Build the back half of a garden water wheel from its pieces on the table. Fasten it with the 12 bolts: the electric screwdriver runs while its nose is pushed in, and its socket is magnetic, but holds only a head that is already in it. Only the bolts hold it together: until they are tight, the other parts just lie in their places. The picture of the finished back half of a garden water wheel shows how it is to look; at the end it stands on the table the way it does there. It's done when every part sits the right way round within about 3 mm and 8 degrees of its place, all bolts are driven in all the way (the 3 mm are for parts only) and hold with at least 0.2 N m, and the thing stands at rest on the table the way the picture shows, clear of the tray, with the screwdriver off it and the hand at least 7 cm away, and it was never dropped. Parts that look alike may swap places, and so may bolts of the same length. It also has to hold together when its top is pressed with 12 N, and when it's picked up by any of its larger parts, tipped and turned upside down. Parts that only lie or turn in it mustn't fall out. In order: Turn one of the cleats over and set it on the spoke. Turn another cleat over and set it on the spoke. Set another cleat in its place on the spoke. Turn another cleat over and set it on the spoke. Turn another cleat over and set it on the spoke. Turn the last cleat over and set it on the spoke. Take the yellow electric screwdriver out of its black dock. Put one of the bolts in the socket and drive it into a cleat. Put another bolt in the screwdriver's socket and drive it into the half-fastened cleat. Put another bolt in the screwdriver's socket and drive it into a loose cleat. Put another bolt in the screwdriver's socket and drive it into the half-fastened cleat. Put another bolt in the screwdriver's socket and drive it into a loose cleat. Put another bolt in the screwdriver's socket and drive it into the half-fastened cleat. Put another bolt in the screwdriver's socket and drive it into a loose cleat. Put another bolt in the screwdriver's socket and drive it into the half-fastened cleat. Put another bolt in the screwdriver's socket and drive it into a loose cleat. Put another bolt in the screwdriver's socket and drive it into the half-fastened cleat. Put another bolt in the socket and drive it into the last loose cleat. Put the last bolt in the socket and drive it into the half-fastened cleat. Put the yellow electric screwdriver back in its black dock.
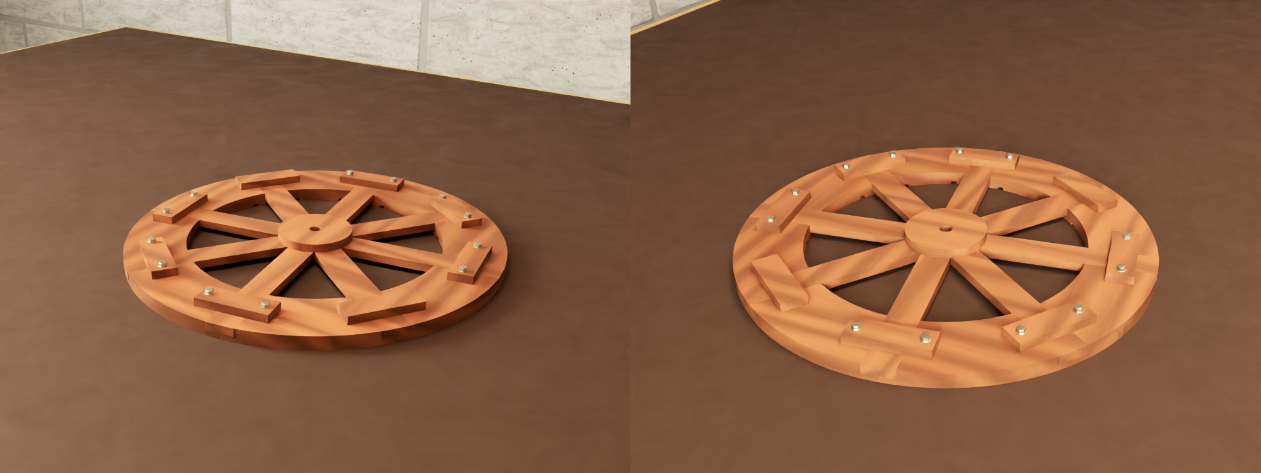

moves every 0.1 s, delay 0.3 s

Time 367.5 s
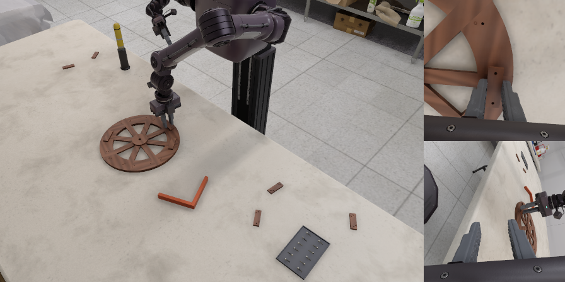C545 R446713641537542417489413451035e420614663 L454738519500600500581500558018e504620491

R454509523511502515500
R450509514512501515500
R448508507512500515500
R448507505511500514500
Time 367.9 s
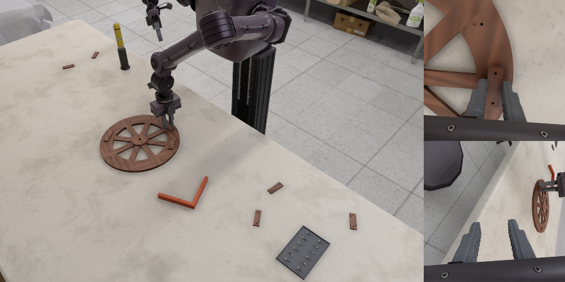C545 R429717657522560423506421439035e426609667 L454739519500600500581500558018e504620490

R448506507511501514500
R448507505511501514500
R448509501511500513500
R449510494511500512500
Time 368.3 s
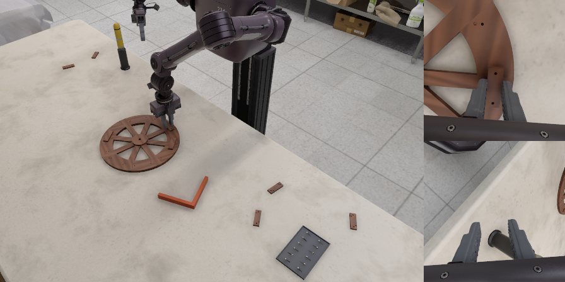C545 R406720660507575435522435427035e426606663 L454739519500600500581500558018e504620490

R450510488510500510500
R451508483509500508500
R451507481509500507500
R452505481509499508500
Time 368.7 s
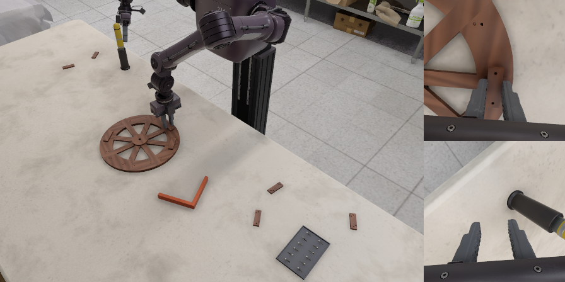C545 R386724660493584446531450419035e424605660 L454739519500600500581500558018e504620490

R453505480509499508500
R453504479509500507500
R451504480509500507500e484513484
R451505480508499507500
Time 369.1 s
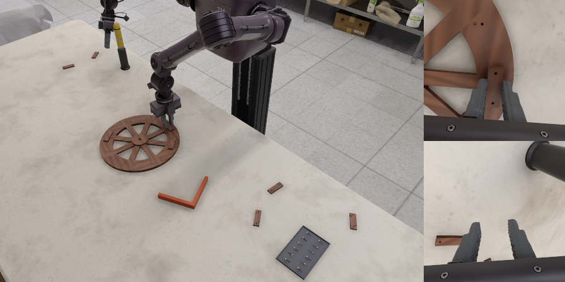C545 R361728652483590459538468413035e418607654 L454739519500600500581500558018e504620490

R452506480508499507500
R453506481509500508500
R456507482508500507500e482524476
R464508485507500506500
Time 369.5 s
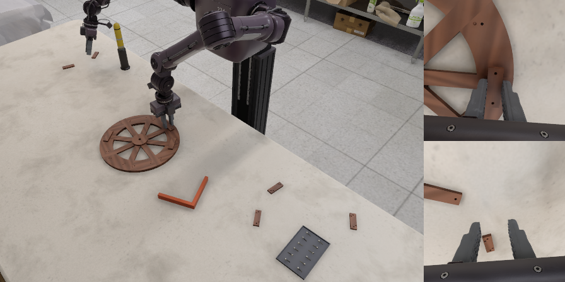C545 R338731642474592470541483411035e411614647 L454739519500600500581500558018e504620490

R475509490505500505500
R486507495503500503500
R495505499
R500502499
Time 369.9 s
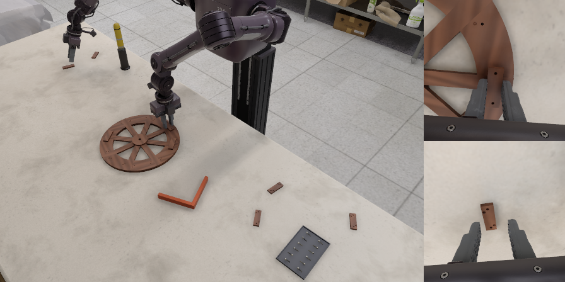C545 R321734636466592480542496410035e406621640 L454739519500600500581500558018e504620490

hold
hold
hold
hold
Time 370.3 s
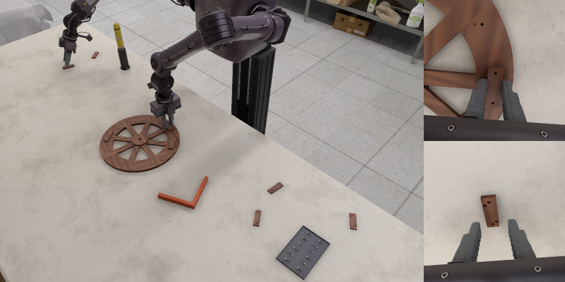C545 R317737634464592482542499409035e404625638 L454739519500600500581500558018e504620490

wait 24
R502500501500499501500 L501500500
R502502502 L501502501501501500500
R501506503501499500500 L502503501
R500509502 L502503500
R501509502500499500500 L501502500
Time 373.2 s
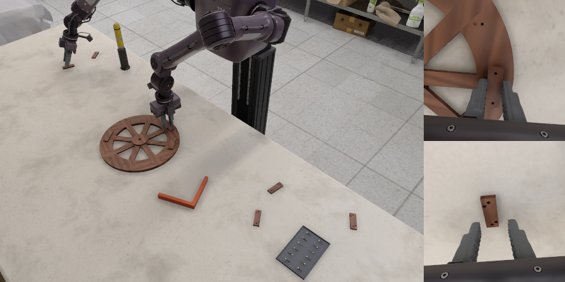C545 R317738634464591482543500410035e404625638 L454739519500600500582500558018e504620490

R501506502
R502503501 L501501500
L501500499
hold
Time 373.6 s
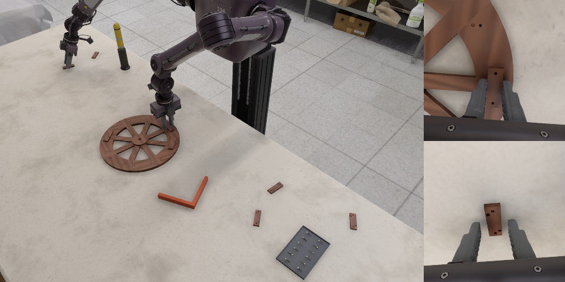C545 R317742636464592482545500410035e403630638 L454740520500600501582499557018e504621490

L501501499
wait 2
R501498500500500501465
hold
R502498500500500500500 L501501500500500501500
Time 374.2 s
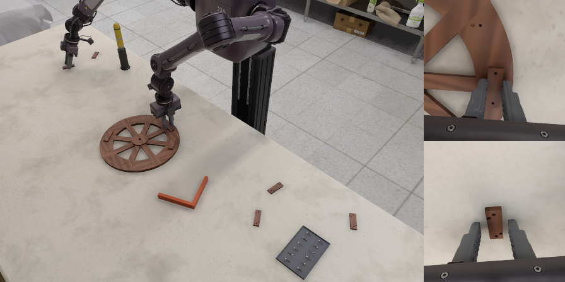C545 R317742636464592482545500410035e403630638 L454740520500600501582499557018e504621490

hold
hold
hold
hold
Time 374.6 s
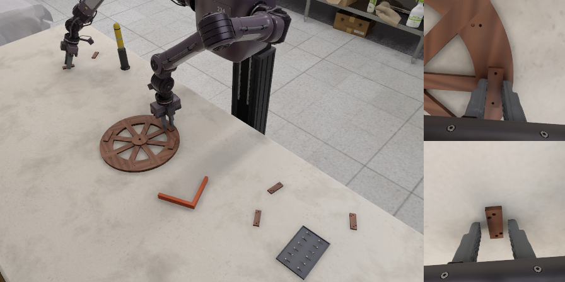C545 R317742636464591482545500410027e403630638 L454740520500600501582500557018e504621490

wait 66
L501501499500500500515
L501501499500500500510
hold
hold
L501501500
hold
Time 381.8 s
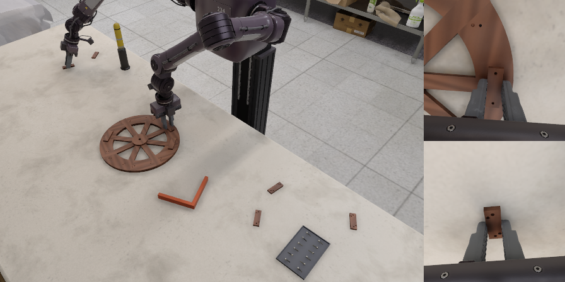C545 R317742636464591482545500410018e403630638 L454740520500600501582500557024e504621490

L502498501
R502495500 L502495500
R502489500 L501491499
R503480498499500500500 L501484500502498502500
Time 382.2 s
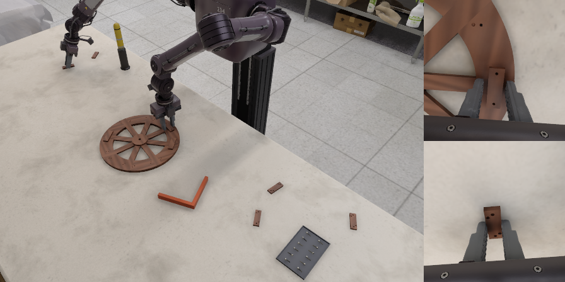C545 R317742636464591482545500410018e403630638 L454741520500600501582500557028e504622490

R507472495498501499500 L501479500504496504540
R514464490496501497500 L503474499509492507540
R520458485494501496500 L504472498514487510540
R524455481493502495500 L504471496518483512540e553502469
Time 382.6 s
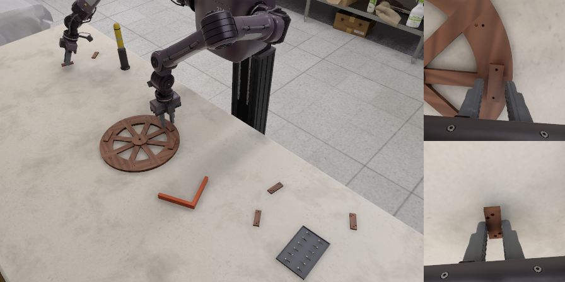C545 R318735635464591481544498410018e405623639 L454734519497600504580500560028e509618487

R526455480492503494500 L503472496521481512540
R526455479492502494500e519469503 L503475497523481512535
R525454478491502494500 L502477497525482511500
R524456477491502493500 L502478495526483510500
